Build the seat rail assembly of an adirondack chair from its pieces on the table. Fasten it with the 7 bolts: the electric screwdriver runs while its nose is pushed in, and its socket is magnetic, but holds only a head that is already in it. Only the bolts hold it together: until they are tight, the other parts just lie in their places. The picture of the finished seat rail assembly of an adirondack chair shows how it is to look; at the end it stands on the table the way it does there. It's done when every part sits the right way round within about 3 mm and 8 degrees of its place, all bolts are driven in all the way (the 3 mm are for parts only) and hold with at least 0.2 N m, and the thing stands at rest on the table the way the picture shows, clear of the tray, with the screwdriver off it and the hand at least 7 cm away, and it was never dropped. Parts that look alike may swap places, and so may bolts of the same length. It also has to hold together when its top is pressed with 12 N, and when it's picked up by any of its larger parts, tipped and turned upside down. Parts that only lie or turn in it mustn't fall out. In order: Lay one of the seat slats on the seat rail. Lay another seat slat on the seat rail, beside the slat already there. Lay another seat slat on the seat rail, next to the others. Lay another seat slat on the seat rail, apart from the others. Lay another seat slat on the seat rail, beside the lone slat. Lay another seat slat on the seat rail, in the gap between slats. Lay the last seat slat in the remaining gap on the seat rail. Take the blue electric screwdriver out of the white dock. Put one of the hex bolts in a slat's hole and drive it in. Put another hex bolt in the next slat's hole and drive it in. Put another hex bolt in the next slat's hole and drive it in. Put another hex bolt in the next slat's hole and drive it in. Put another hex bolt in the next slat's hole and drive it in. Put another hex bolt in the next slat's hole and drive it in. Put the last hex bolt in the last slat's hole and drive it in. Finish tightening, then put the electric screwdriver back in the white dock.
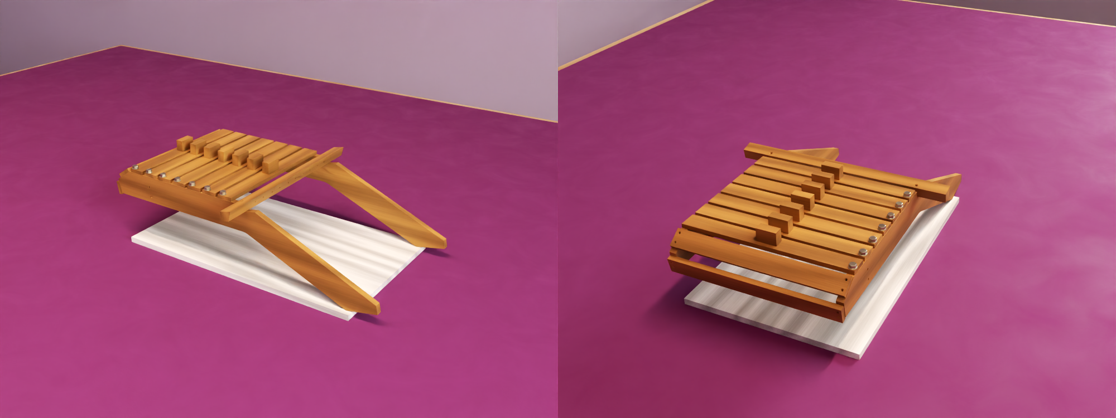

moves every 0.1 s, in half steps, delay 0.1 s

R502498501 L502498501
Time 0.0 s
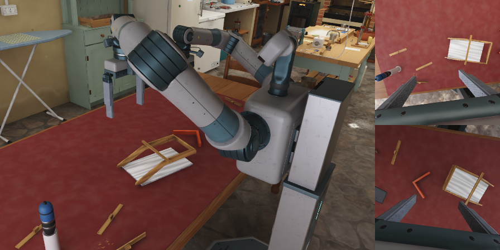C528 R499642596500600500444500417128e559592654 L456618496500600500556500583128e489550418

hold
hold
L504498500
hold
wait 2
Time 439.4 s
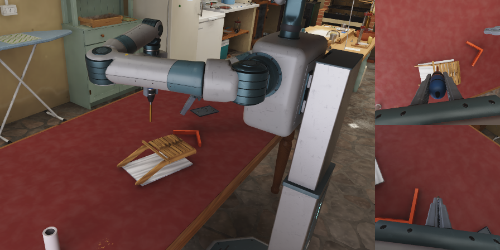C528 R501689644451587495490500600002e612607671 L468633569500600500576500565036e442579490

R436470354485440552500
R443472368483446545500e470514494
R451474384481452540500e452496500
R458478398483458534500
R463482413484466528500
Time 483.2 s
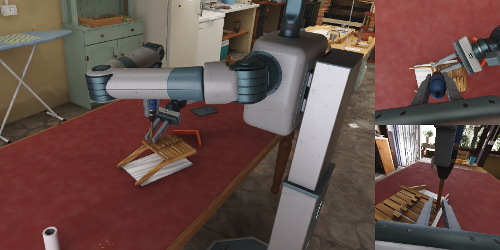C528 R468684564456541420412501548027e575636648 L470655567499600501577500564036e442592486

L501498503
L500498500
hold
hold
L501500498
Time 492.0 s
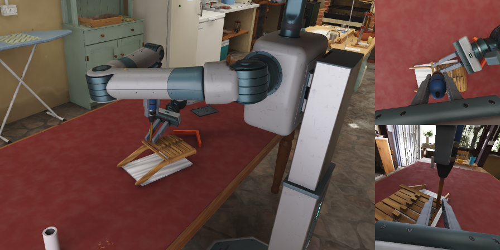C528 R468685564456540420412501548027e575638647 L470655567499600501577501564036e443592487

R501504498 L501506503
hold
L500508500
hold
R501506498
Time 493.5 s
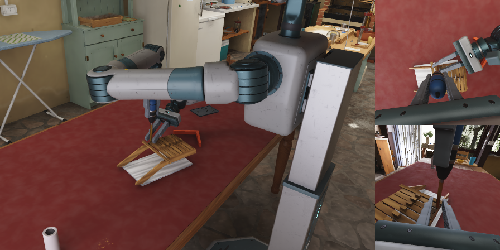C528 R468685564456540420412501548027e575638647 L470656567499600500577501564036e443592487

L503508499
hold
hold
hold
hold
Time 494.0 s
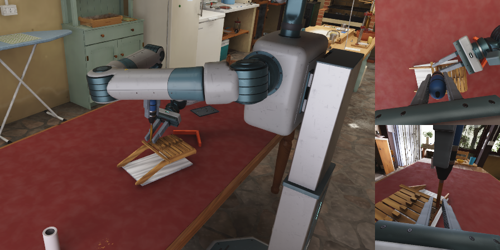C528 R468685564456540420412501548027e575638647 L470657567499600500577501564036e443593487

L503508499
hold
hold
hold
hold
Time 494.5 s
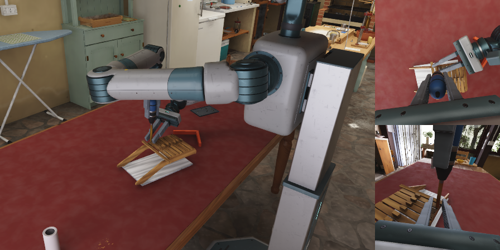C528 R468685564456540420412501548027e575638647 L470657567499600500577501564036e443593487

hold
hold
hold
L503508499
hold
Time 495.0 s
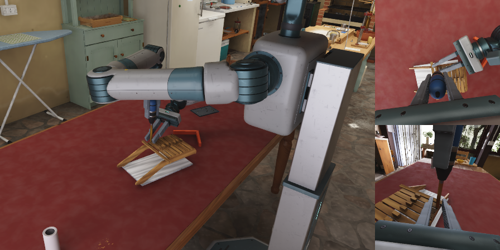C528 R468685564456540420412501548027e575638647 L470657567498600500577501564036e443593487

hold
hold
hold
hold
hold
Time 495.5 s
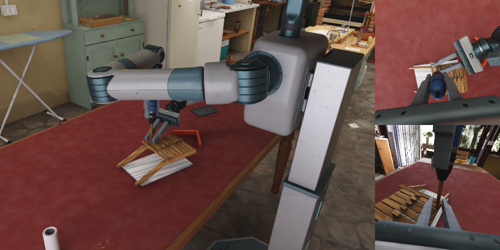C528 R468685564456540420412501548027e575638647 L470657567499600500576501565036e443593487

hold
hold
hold
hold
hold
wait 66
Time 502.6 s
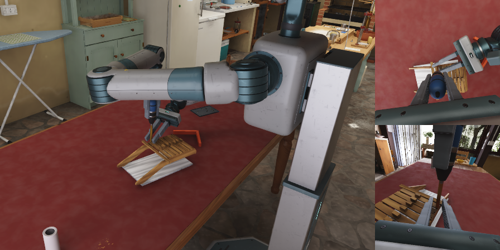C528 R468685564456540420412501548027e575638647 L470657567498600500577501564036e443593487

hold
hold
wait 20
L503500499
L503490499
L501480498
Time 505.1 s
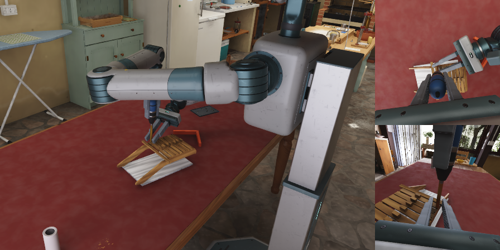C528 R468685564456540420412501548027e575638647 L470657567498600500577501564036e443593487

L501472498
R507494505 L501454498
R512478514 L503432499
R523462538 L508424508
R534452569 L515422517
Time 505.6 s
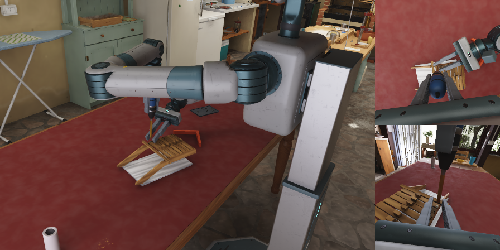C528 R469684565456541420412501548027e576637648 L470649567499600501577500564036e442589487

R542456596508510497500e559446562 L518430525e503458534
R548462609515524491503 L519444527
R545478610521536487500 L516462520
R542498607523544481497
R539514603524546480493
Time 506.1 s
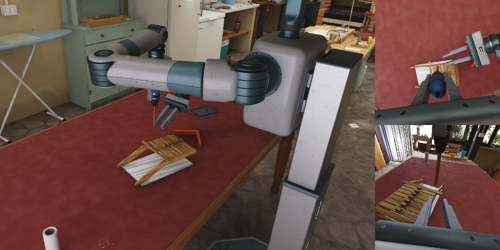C528 R477677585448550430420500560030e587624660 L473638572499600501577500564036e443582493

R538518601522544479500 L501496498
R541518599520544478500e542436529
R544518601518544477500e558480516
R551518612519550471500 L501498498502500501500
R552518628520558467500
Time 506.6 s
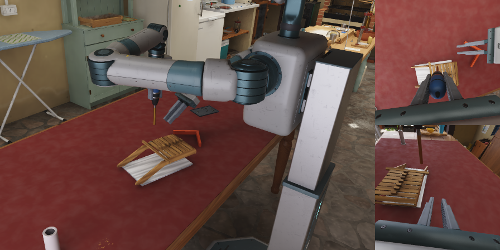C528 R485681606440567457442501582023e597607669 L473637572499600501577500564036e443581493

R556518641520562463503 L502496496
R559522648516564461496e536484508
R566524649513564460500
R569524646509564458500
R573524641505564457500
